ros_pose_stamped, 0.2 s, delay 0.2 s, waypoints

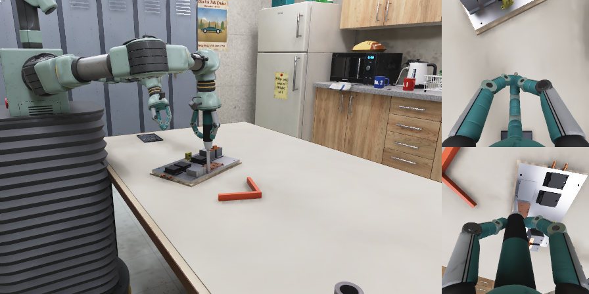R 505 -354 154, 5 0 -100, -5 100 -1, 26, tips 0 -23 146, 21 12 146, -14 8 145. L 485 39 107, 0 -52 -85, -89 -39 24, 0, tips 0 4 145, 4 -1 145, -5 -4 146. Base. Camera -10 -1335 421, 48 83 -27, 87 -50 1
right_pose: {position: {x: 0.5054, y: -0.3537, z: 0.1541}, orientation: {x: -0.027, y: 0.999, z: -0.003, w: 0.024}}
right_gripper: {position: 0.0263}
right_thumb: {thumb_x: 0.0000, thumb_y: -0.0230, thumb_z: 0.1457}
right_index: {index_x: 0.0210, index_y: 0.0116, index_z: 0.1457}
right_middle: {middle_x: -0.0142, middle_y: 0.0083, middle_z: 0.1454}
left_pose: {position: {x: 0.4854, y: 0.0393, z: 0.1066}, orientation: {x: 0.822, y: -0.501, z: 0.140, w: 0.230}}
left_gripper: {position: 0.0000}
left_thumb: {thumb_x: 0.0000, thumb_y: 0.0039, thumb_z: 0.1451}
left_index: {index_x: 0.0042, index_y: -0.0012, index_z: 0.1452}
left_middle: {middle_x: -0.0053, middle_y: -0.0042, middle_z: 0.1458}
base: {forward: 0.0000, left: 0.0000, turn_left: 0.000}

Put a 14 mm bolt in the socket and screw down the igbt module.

right_pose: {position: {x: 0.5051, y: -0.3584, z: 0.1632}, orientation: {x: -0.026, y: 0.999, z: 0.003, w: 0.020}}
right_gripper: {position: 0.0123}
right_thumb: {thumb_x: 0.0000, thumb_y: 0.0074, thumb_z: 0.1281}
right_index: {index_x: -0.0154, index_y: -0.0082, index_z: 0.1180}
right_middle: {middle_x: 0.0191, middle_y: -0.0107, middle_z: 0.1160}
left_pose: {position: {x: 0.4882, y: 0.0370, z: 0.1042}, orientation: {x: 0.824, y: -0.501, z: 0.137, w: 0.228}}
left_gripper: {position: 0.0462}
left_thumb: {thumb_x: 0.0000, thumb_y: -0.0241, thumb_z: 0.1232}
left_index: {index_x: -0.0305, index_y: 0.0175, index_z: 0.1098}
left_middle: {middle_x: 0.0297, middle_y: 0.0170, middle_z: 0.1104}
base: {forward: 0.0000, left: 0.0007, turn_left: 0.000}
